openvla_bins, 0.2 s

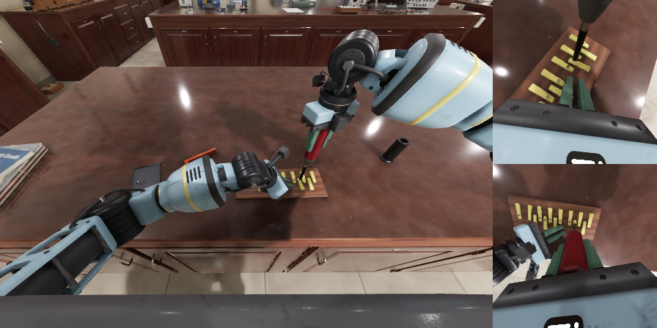R 187 -54 454, 0 64 76, 93 -29 24, 33. L 139 69 559, 65 25 71, 38 71 -60, 9. Base. Head 0 50. Camera 506, 0 -64 -77

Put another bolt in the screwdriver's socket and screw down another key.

128 128 129 128 128 128 0 128 128 128 128 128 128 22 128 128 128 128 128
